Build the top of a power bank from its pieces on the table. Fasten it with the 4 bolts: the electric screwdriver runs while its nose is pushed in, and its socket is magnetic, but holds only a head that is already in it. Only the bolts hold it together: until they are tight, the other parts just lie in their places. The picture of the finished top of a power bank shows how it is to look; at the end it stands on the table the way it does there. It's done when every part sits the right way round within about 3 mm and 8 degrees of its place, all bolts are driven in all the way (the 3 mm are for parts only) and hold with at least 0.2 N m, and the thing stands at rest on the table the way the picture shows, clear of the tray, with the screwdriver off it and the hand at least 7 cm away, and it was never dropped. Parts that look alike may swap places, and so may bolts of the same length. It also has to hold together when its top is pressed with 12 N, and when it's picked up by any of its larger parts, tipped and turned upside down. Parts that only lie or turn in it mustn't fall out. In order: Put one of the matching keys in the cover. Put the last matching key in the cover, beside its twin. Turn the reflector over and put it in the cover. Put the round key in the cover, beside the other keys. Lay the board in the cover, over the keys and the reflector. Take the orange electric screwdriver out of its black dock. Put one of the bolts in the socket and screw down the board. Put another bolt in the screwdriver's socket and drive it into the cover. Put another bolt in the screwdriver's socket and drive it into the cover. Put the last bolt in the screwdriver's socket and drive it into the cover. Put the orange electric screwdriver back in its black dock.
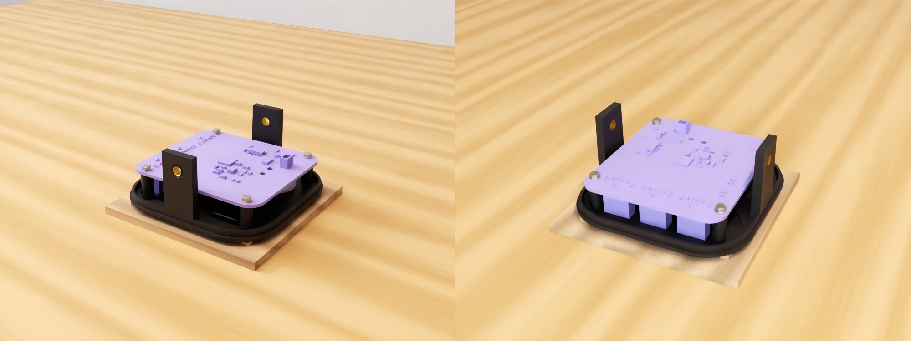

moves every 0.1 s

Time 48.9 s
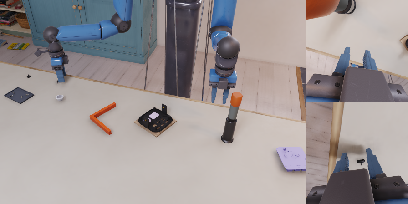C538 R388698546501600500513500401043e461637575 L564674471500600500401500514032e575637548

R489505495500499500500
R494507498
R498507499500500500497
R500506500
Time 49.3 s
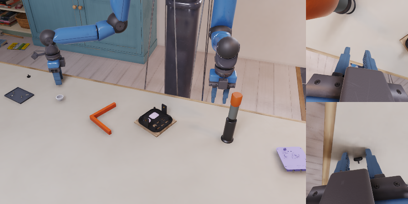C538 R384701544501600500514500401040e458636573 L564674471500600500401500514032e575637548

R500504500
R500502500500500500497
hold
R500502500500500500497
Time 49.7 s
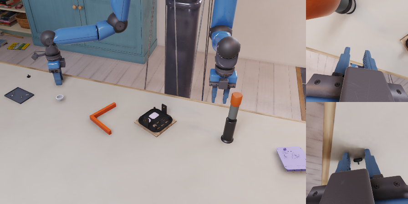C538 R384701544501600500514500401036e457636573 L564674471500600500401500514032e575637548

hold
R500502500500500500497
hold
R500502500500500500497
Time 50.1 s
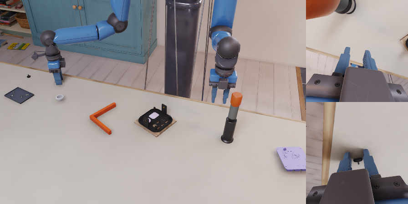C538 R384701544500600500514500401031e458636573 L564674472500600500401500514032e575637548

hold
R500502500500500499497
hold
R500502500500500500497
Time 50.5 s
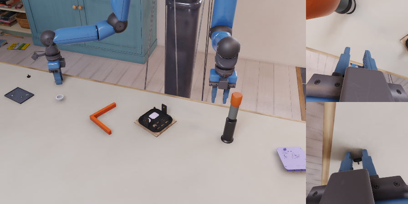C538 R384701544501600500514500401025e457636573 L564674471500600500401500514032e575637548

hold
R500502501500500500497
hold
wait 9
R500499501
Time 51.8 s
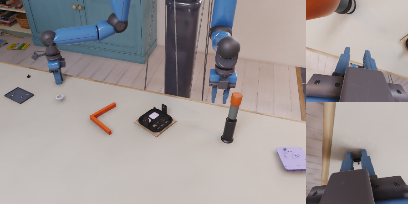C538 R384701544500600500514500401022e458636574 L564674471500600500401500514032e575637548

R500495500
R500486500
R502479497499501499500
R507477490496505498500
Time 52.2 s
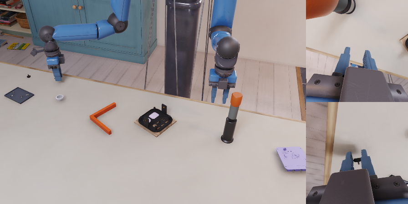C538 R384695543501600499513498401022e458636574 L564674471500600500401500514032e575637548

R514479481493511497500
R522485471489517494500
R528490462486522491500
R533494459485525488500
